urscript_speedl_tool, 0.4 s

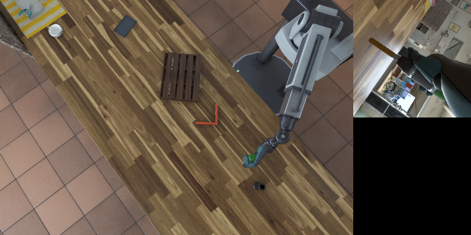R 293 1194 40, -96 26 6, -3 12 -99, 0, tips 64 97 79, 22 47 89, 5 37 84, -11 36 79, -28 43 75. Base. Camera 1434, -2 98 21, 100 2 0

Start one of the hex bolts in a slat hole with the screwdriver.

speedl(in_tool([-0.018, -0.172, 0.129, 0.24, 0.03, 0.05]), a=5)
rq_move(255)
set_thumb([0.000, 0.000, 0.000])
set_index([0.000, -0.003, -0.001])
set_middle([0.000, 0.000, 0.000])
set_ring([0.001, -0.002, -0.002])
set_little([0.000, 0.000, 0.000])
set_base([0.000, 0.000, 0.000])
